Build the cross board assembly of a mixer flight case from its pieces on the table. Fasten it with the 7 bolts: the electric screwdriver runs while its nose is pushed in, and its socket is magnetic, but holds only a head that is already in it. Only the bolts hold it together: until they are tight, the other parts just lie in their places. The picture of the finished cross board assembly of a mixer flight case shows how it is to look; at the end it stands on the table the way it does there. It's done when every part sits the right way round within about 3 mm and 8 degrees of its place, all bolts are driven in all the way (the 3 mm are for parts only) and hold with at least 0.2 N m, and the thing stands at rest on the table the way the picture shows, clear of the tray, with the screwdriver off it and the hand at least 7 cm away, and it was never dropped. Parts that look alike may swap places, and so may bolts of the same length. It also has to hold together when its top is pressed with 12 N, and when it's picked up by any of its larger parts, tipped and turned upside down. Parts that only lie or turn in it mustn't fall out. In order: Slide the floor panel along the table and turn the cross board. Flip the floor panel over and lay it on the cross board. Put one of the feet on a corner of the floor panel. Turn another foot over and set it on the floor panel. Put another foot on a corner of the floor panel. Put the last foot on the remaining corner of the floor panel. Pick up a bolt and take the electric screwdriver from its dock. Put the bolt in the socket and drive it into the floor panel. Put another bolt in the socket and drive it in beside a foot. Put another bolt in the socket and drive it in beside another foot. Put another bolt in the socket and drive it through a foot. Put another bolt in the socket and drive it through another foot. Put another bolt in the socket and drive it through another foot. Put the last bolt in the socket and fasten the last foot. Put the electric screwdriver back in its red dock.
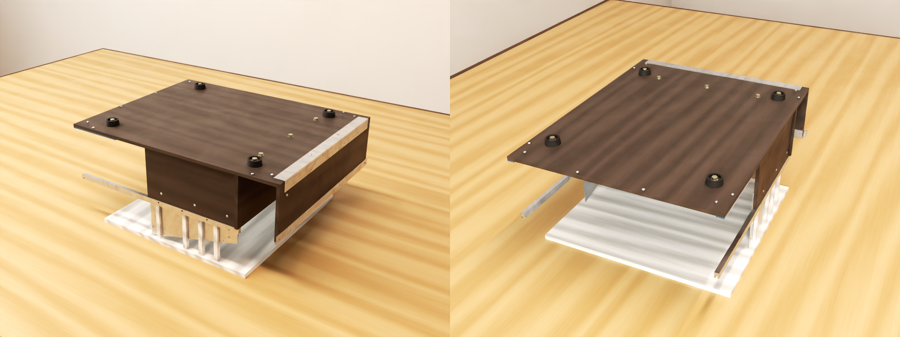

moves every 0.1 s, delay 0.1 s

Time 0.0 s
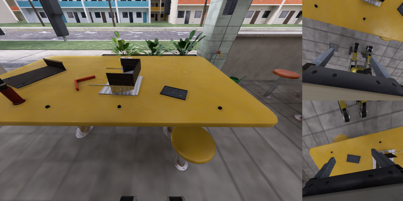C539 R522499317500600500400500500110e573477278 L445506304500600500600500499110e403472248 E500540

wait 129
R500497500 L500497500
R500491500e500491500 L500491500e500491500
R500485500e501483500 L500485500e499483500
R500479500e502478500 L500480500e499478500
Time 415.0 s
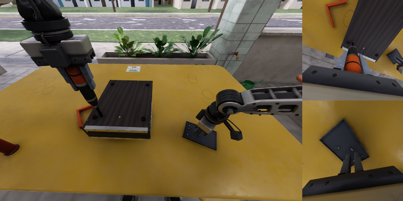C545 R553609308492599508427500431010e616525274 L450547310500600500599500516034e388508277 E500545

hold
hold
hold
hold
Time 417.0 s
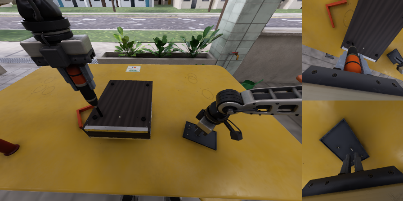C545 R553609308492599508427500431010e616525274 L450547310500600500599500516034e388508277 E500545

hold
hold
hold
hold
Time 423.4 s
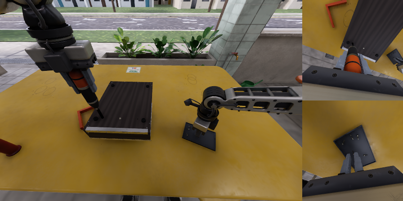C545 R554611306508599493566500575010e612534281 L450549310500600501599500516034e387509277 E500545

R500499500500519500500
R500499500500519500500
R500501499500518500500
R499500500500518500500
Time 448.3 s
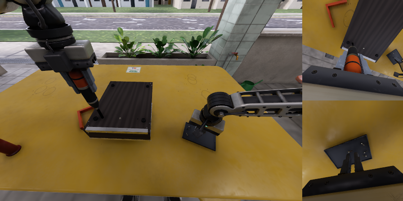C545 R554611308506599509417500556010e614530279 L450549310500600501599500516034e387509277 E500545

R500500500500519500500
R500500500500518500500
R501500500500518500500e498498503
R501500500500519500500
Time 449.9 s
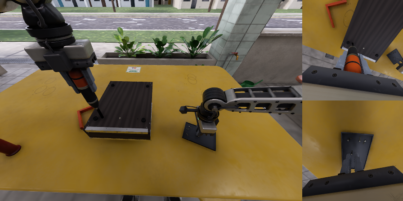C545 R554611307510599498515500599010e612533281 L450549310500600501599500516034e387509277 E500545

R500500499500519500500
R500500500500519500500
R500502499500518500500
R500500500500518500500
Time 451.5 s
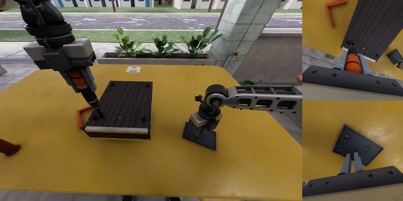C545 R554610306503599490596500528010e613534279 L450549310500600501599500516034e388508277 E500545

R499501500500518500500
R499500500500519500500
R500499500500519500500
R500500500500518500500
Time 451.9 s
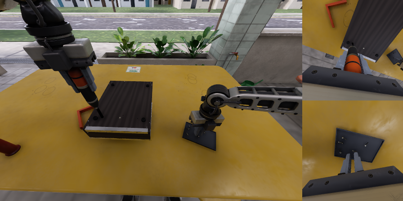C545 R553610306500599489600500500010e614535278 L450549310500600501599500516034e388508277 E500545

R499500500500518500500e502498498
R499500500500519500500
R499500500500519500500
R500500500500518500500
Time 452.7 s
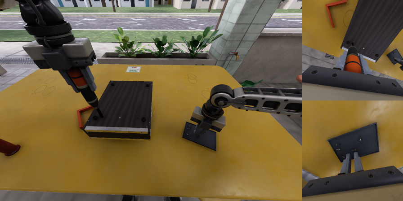C545 R553610306495599491585500447010e616535275 L450548310500600501599500516034e388508277 E500545

R500501501500518500500
R500501501500519500500
R500500501500519500500
R500500500500518500500e502497497
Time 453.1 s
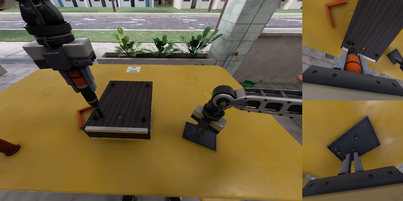C545 R553610306492599493567500425010e617536274 L450548310500600501599500516034e388508277 E500545

R500500500500518500500
R499500500500519500500
R500500501500519500500
R500500501500519500500
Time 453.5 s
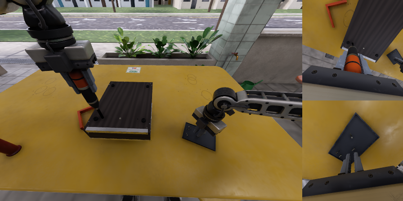C545 R553611306491599495546500411010e617537273 L450550310500600501599500516034e387509277 E500545

R500500501500518500500
R499500501500518500500
R499500501500519500500
R500501500500519500500
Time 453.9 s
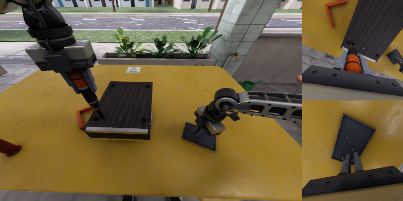C545 R553611307490599498517500401010e618537272 L450549310500600501599500516034e387509277 E500545

R500501500500515500500
R500500501500508500500
hold
R500500500
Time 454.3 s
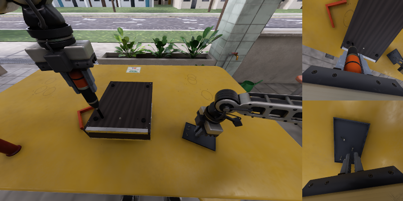C545 R553611307490599500495500400010e618538271 L450549310500600501599500516034e387509277 E500545

hold
R500500500500501500500
R500500500500506500500
R500500500500510500500
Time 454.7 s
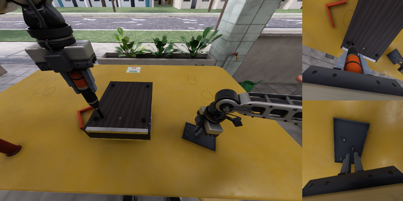C545 R553611307490599500494500400010e618538271 L450549310500600501599500516034e387509277 E500545

R500500500500509500500
R500501500500506500500
hold
hold
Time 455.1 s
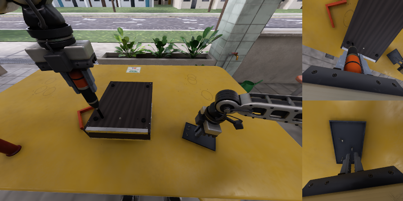C545 R553611307490599502482500402010e619538271 L450549310500600501599500516034e387509277 E500545

hold
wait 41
R500500501500499500500
R500500500500497500500
R500500500500494500500
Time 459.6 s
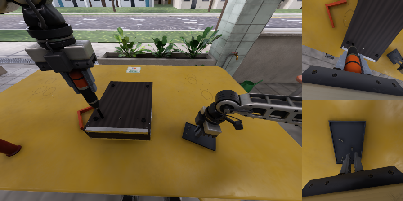C545 R553611307490599502482500402010e619538271 L450549310500600501599500516034e387509277 E500545

R500500500500490500500
R500500500500487500500
R500500500500484500500
R500500500500483500500
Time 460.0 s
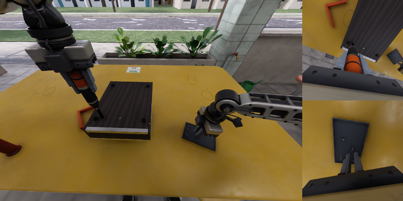C545 R553611307489599500496500400010e618538271 L450549310500600501599500516034e387509277 E500545

R500500500500482500500
R500500500500481500500
R500499500500481500500
R500499500500481500500
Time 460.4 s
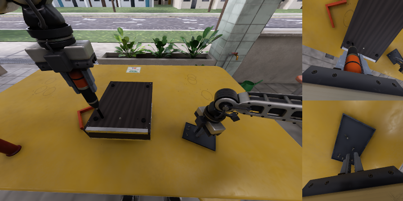C545 R553611307490599497523500403010e618538272 L450549310500600501599500516034e387509277 E500545

R500500500500482500500e498496504
R500500500500482500500
R500500500500481500500
R500500499500481500500
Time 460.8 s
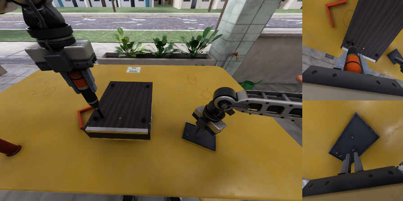C545 R553611307490599495546500411010e617537273 L450549310500600501599500516034e387509277 E500545

R500500500500481500500
R500500500500482500500
R500500500500482500500
R500500500500481500500
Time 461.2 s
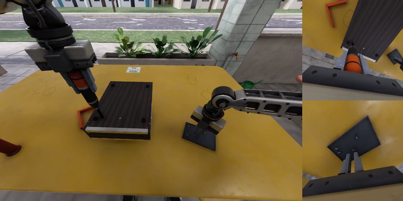C545 R553611306492599492572500430010e616537274 L450549310500600501599500516034e387509277 E500545

R500500500500481500500
R501500500500482500500
R501500500500482500500
R501500500500481500500
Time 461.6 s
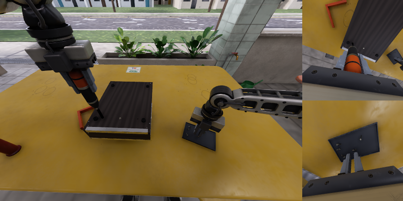C545 R553611306495599491588500453010e616537275 L450549310500600501599500516034e387509277 E500545

R500500500500481500500e497496505
R500500500500482500500
R500500500500482500500
R501500500500481500500
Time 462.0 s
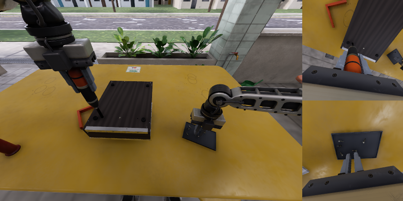C545 R553610306497599490598500479010e615535277 L450549310500600501599500516034e388508277 E500545

R501500500500481500500
R501500500500481499500
R500500500500481499500
R500500500500482500500
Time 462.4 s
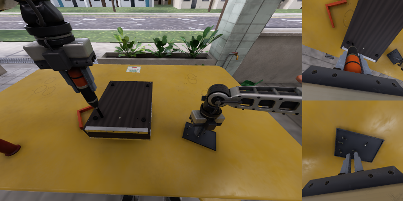C545 R554610306501599489600500508010e614535278 L450548310500600501599500516034e388508277 E500545

R500500501500482500500
R501500501500481500500
R501500501500481500500
R500500500500482500500
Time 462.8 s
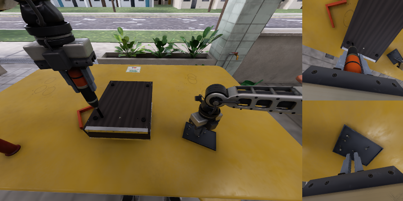C545 R554610306504599490594500535010e613535279 L450549310500600501599500516034e388508277 E500545

R500500500500482500500e498496503
R500500500500481500500 Le498499500
R501501500500481500500e499498501
R501501501500482500500
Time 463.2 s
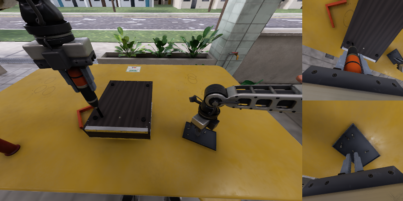C545 R554610306506599492580500560010e612533280 L450549310500600500599500516034e388509277 E500545

R501501501499482500500
R499499501500481500500
R499500501500481500500
R500500501500481500500
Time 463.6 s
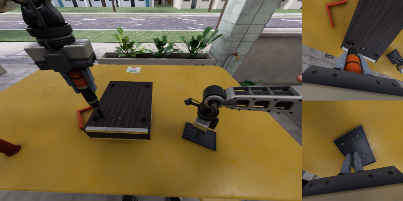C545 R554610306508599493560500580010e612534281 L450549310500600501599500516034e388509277 E500545

R501500501500482500500
R501501500500482500500
R500501500500482500500
R500500501500481500500
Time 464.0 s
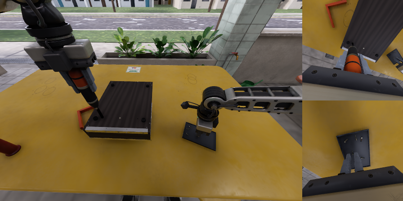C545 R554611307510599496536500593010e612534281 L450549310500600501599500516034e388509277 E500545

R500499501500481500500
R500500501500482500500e500495501
R500500501500482500500 Le499500499
R499500501500481500500
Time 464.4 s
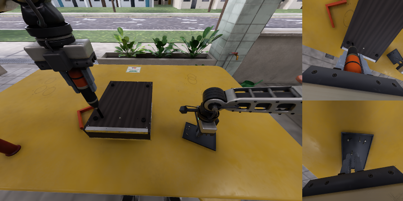C545 R554610307511599499508500600010e612532281 L450548310500600501599500516034e388509277 E500545

R500500501500481500500
R500501500500482500500
R500500501500482500500
R500500501500481500500
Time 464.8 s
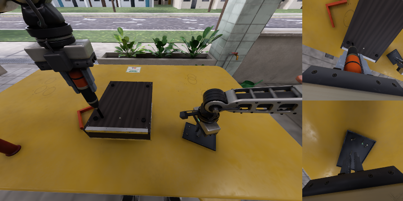C545 R554611307510599502480500598010e612531281 L450549310500600501599500517034e388509277 E500545

R500500501500481500500
R500500501500482500500
R500500501500482500500
R500500500500481500500
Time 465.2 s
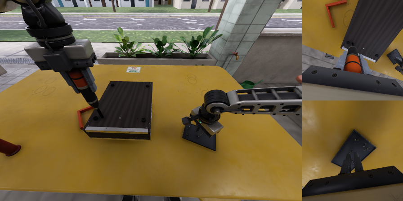C545 R554611307509599505454500589010e612531280 L450549310500600501599500516034e388509277 E500545

R499500500500481500500
R499500501500482500500
R500500501500482500500
R500500501500481500500
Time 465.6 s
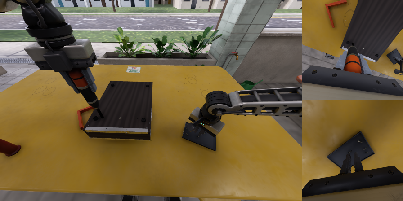C545 R554610308507599508431500572010e613531279 L450549310500600501599500516034e388509277 E500545

R500500500500481500500
R500500500499481500500
R500501500499482500500
R500501500500482500500
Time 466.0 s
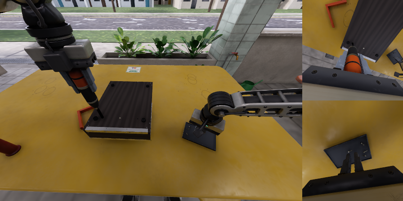C545 R554610308505599509413500549010e614530278 L450549310500600501599500516034e388509277 E500545

R499500500500481500500
R499500500500481500500e501495499
R499500501500482500500
R500500501500482500500
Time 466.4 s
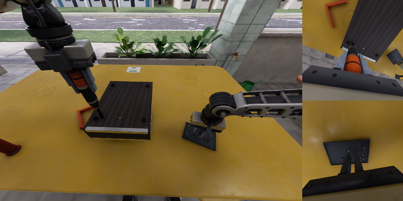C545 R554611308502599510403500523010e615530277 L450549310500600501599500516034e387509277 E500545

R500501500500481500500
R499500500500481500500
R499500500500481500500
R499500500500482500500
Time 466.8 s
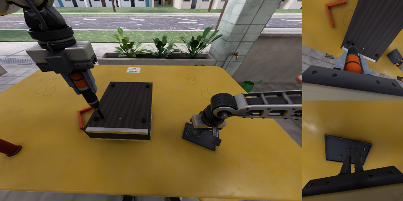C545 R554612308499599510400500495010e615530276 L450550310500600501599500516034e387509277 E500545

R499500500500482500500
R499500500500482500500
R500500501500481500500
R500501501500481500500
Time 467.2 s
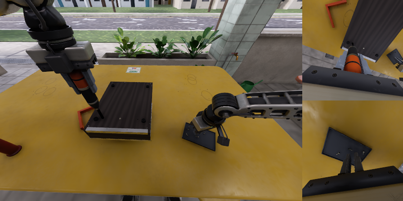C545 R553612308496599510405500468010e616529275 L450550310500600501599500516034e387509277 E500545

R500501500500482500500
R500500500500484500500e500496500
R500499500500490500500 Le499503500
Re499498501
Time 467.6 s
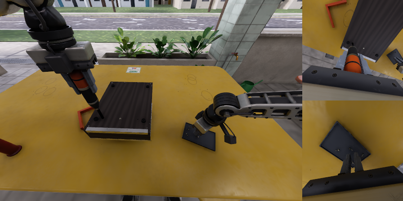C545 R553612308494599508417499444010e616529275 L450551310500600501599500516034e387509277 E500545

hold
hold
R500502500500499500500
R500501500500495500500
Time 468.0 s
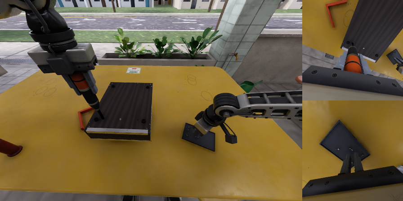C545 R553612308493599508419500441010e616529275 L450551310500600501599500517034e387510277 E500545

R500500500500491500500
R500500500500491500500
R500500500500494500500
R500500500500497500500
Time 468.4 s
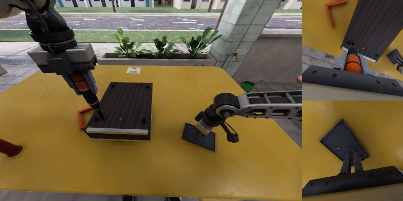C545 R553613308493599508426500433010e616529275 L450551310500600501599500516034e387510277 E500545

hold
hold
hold
hold
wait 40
